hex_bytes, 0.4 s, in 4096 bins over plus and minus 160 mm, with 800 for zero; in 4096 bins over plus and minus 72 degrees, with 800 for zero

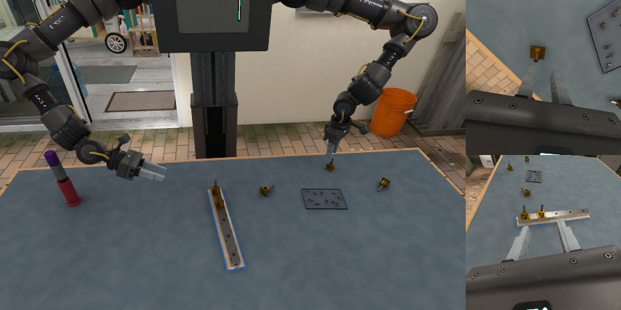R -215 612 643, 92 39 -3, 9 -30 -95, 46. L 389 684 852, 0 100 0, -70 0 -71, 26. Camera 777, 1 64 77, 100 -1 0

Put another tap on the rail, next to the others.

80080080080080080095784C7648068017FC79BC3A
